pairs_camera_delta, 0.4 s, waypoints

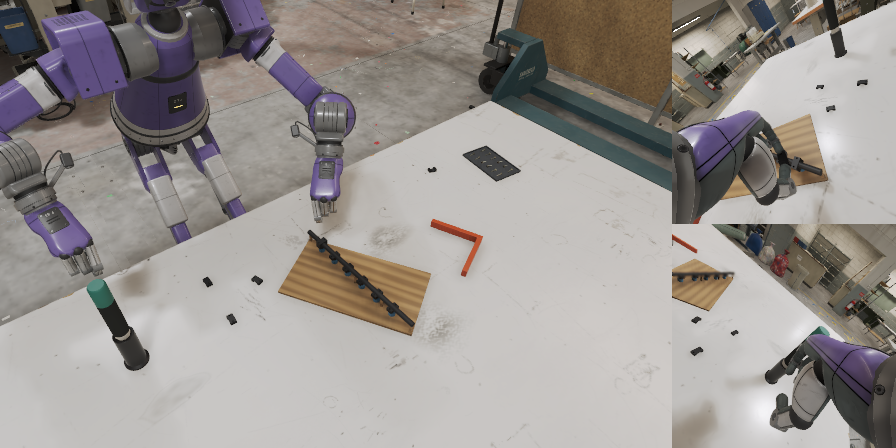R -461 80 873, -1 72 69, 73 48 -48, 19, tips 16 23 106, 17 70 107, 6 43 74, -10 40 66. L -34 -21 1081, 0 72 69, 7 -69 72, 9, tips 17 -30 106, 18 -64 107, 6 -45 63, -10 -44 55. Base. Camera 1596, 1 -72 -69

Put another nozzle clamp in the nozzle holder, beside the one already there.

R: position x=+0 y=+0 z=+0 grip=+1 index index_x=+0 index_y=+0 index_z=+0 middle middle_x=+0 middle_y=+0 middle_z=+0 ring ring_x=+0 ring_y=+0 ring_z=+0 | L: position x=+18 y=+46 z=-4 rotation rx=-0.2 ry=+18.6 rz=+17.4 grip=-9 thumb thumb_x=+0 thumb_y=-5 thumb_z=-2 index index_x=+1 index_y=+6 index_z=-3 middle middle_x=+0 middle_y=+0 middle_z=+0 ring ring_x=+0 ring_y=+0 ring_z=+0 | base forward=+0 left=+0 turn_left=+0.0
